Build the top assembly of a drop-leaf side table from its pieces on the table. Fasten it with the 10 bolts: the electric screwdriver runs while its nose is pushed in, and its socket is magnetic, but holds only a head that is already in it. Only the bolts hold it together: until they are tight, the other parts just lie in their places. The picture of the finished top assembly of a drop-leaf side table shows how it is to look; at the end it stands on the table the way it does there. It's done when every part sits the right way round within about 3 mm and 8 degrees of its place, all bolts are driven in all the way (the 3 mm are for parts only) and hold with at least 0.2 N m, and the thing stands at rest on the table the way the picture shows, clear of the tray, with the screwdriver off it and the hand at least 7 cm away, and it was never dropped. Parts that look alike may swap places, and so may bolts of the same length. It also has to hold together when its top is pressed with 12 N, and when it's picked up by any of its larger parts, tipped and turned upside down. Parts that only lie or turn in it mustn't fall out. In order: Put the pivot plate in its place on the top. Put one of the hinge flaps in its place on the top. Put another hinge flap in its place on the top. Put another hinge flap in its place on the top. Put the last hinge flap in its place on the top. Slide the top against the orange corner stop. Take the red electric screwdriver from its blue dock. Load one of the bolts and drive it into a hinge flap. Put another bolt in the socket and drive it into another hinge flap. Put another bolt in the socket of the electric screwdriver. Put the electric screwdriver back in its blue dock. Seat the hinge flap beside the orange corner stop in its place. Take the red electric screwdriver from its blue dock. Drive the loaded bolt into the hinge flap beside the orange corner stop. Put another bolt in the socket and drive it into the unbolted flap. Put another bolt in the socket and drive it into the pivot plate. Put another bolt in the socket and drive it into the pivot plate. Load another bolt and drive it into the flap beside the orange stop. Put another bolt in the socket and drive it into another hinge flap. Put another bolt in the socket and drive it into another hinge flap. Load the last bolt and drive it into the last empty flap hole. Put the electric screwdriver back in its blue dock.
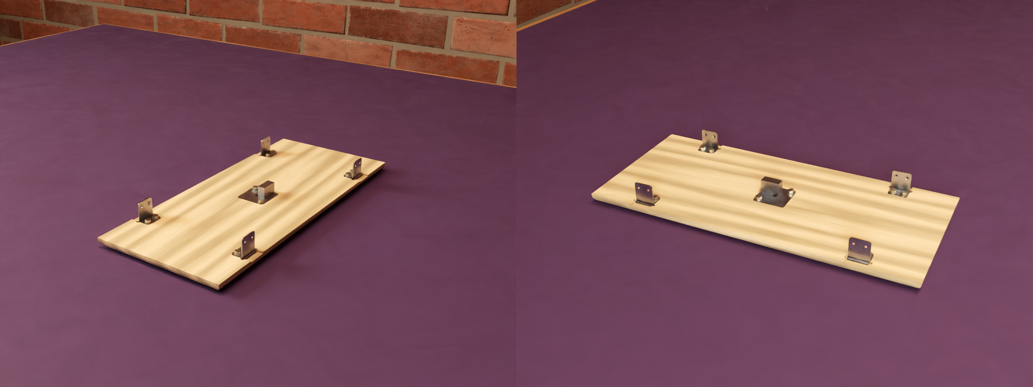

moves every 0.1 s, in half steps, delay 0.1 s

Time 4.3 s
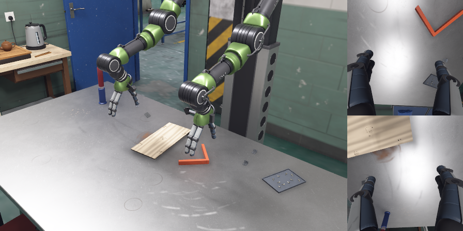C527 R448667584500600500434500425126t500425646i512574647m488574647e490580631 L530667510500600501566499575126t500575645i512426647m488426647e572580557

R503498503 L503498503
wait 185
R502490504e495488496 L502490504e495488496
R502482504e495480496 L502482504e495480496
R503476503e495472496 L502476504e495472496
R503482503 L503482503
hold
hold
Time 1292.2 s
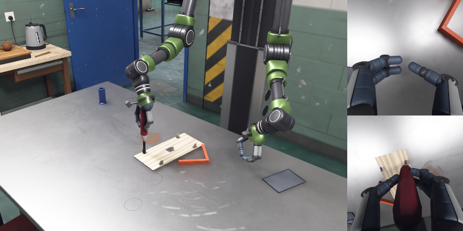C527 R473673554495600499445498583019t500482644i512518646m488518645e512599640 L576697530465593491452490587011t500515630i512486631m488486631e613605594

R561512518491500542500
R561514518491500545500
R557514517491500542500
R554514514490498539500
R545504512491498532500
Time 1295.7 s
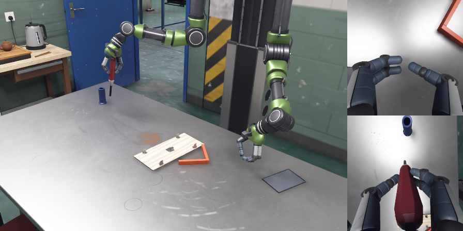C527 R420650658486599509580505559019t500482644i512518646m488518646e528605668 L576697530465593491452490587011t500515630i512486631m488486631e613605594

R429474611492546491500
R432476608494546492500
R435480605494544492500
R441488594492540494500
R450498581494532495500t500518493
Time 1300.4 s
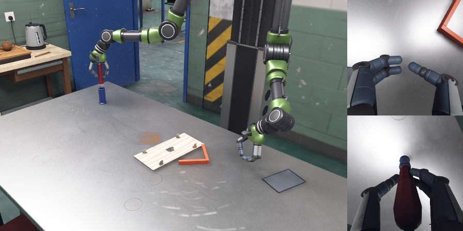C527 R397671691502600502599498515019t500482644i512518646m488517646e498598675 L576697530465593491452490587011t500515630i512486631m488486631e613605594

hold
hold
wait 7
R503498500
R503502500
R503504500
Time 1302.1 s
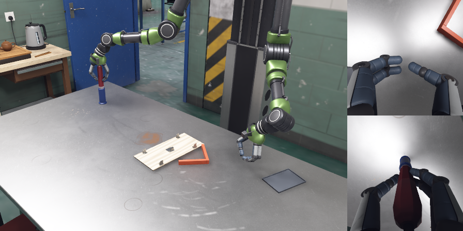C527 R397674691501600502599499515019t500482644i512518646m488517645e496598675 L576697530465593491452490587011t500515630i512486631m488486631e613605594

hold
R502496501
hold
hold
hold
hold
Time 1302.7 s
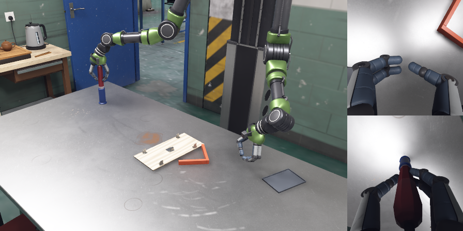C527 R397674691501600502599498515019t500482644i512518646m488517645e497598675 L576697530465593491452490587011t500515630i512486631m488486631e613605594

hold
hold
hold
Ri500483493
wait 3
R503498500t500516494i500485494m500487495
Rt500507498i500494498m500494498
Rt500499500i500501500m500501500
Rt500498500i500502500m500502500
Rt500497500i500503500m500503500
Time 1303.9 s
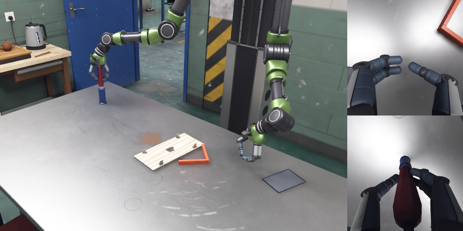C527 R397674691501600502599498515022t500480645i512519646m488518646e497598675 L576697530465593491452490587011t500515630i512486631m488486631e613605594

Rt500496500i500504500m500504500
Rt500494500i500506500m500507500
Ri500506500
Ri500504500m500504500
Rt500498501m500502501
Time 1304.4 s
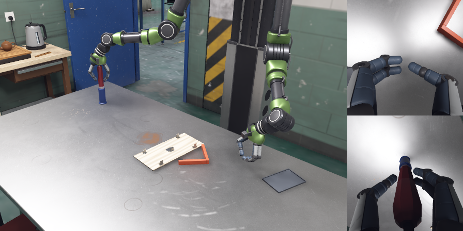C527 R397674691501600502599498515035t500474645i512526646m488525646e497598675 L576697530465593491452490587011t500515630i512486631m488486631e613605594

Rt500496501i500503501m500504501
Rt500492500i500507500m500507500
Rm500506500
hold
Rt500498500m500503500
R502494501t500495500i500505500m500506500
R502488501
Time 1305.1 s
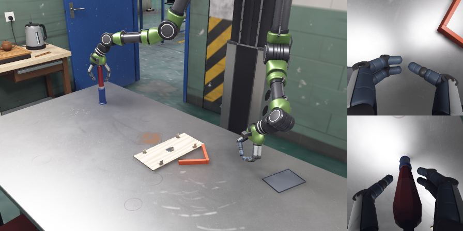C527 R397674691501600502599498515051t500465645i512533646m488533646e497598675 L576697530465593491452490587011t500515630i512486631m488486631e613605594

R502472501
R503456500
R503438500
R501426498
R501416498
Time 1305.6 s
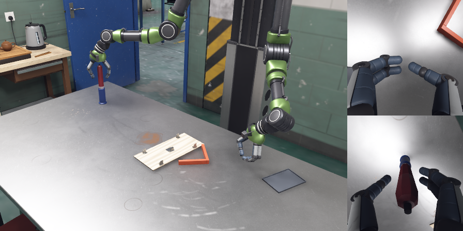C527 R397668691501600502599499515060t500461645i512538646m488538646e498599675 L576697530465593491452490587011t500515630i512486631m488486631e613605594

R503410497
R504410498
R504414498498500499500
R504422498
R501432498
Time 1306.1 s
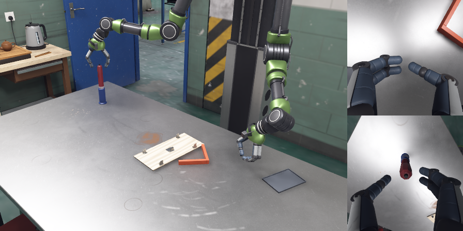C527 R397651690501600502599499515060t500461645i512538646m488538646e499599675 L576697530465593491452490587011t500515630i512486631m488486631e613605594

R503452500
R502472501
hold
hold
hold
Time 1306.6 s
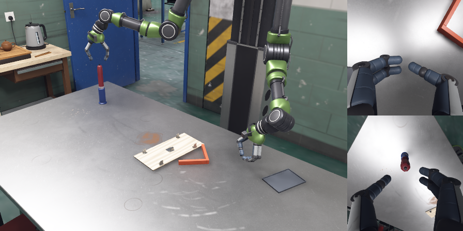C527 R397643690501600502599498515060t500461645i512538646m488538646e498599675 L576697530465593491452490587011t500515630i512486631m488486631e613605594

R503498500
hold
hold
hold
hold
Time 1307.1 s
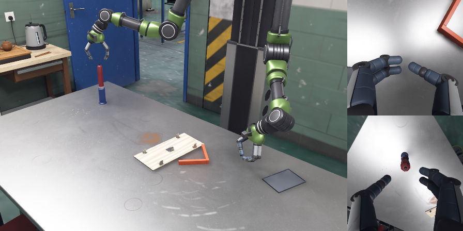C527 R397642690502600501599498515060t500461645i512538646m488538646e498599675 L576697530465593491452490587011t500515630i512486631m488486631e613605594

hold
hold
hold
hold
hold
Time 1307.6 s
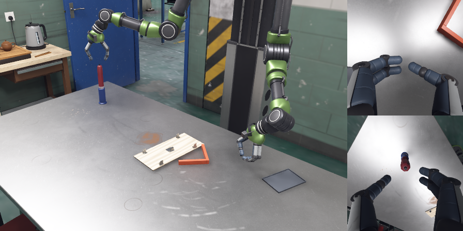C527 R397642690502600501599498515060t500461645i512538646m488538646e498599675 L576697530465593491452490587011t500515630i512486631m488486631e613605594

done
